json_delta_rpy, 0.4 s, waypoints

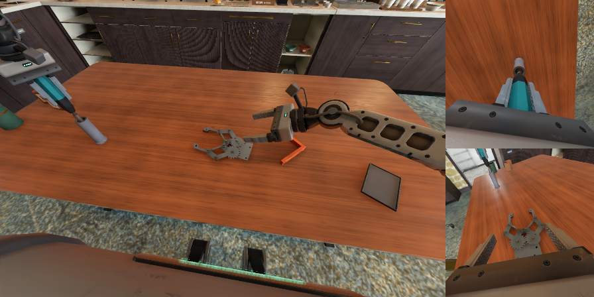R 476 -37 904, 20 85 -49, 97 -23 0, 103. L 456 584 967, 0 0 -100, -89 46 1, 30. Base. Head 8 52. Camera 115 11 1241, 61 8 -79, 14 -99 0

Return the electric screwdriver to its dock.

{"right": {"position": {"x": -0.9, "y": -0.4, "z": 0.2}, "rotation": {"roll": 0.0, "pitch": 0.0, "yaw": 0.5}}, "left": {"position": {"x": 2.0, "y": 0.3, "z": -30.0}, "rotation": {"roll": 0.0, "pitch": -0.1, "yaw": 0.0}, "grip": 0.18}, "base": {"forward": -0.1, "left": 0.0, "turn_left": 0.0}, "head": {"pan": 0.0, "tilt": -0.1}}
